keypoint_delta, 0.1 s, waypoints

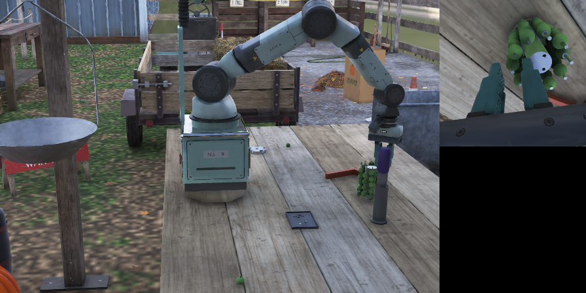R 515 571 1736, -1 100 -2, -87 0 49, 24. Camera 694, 0 28 96, 100 0 0

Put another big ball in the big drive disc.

R500497500496501502504501498
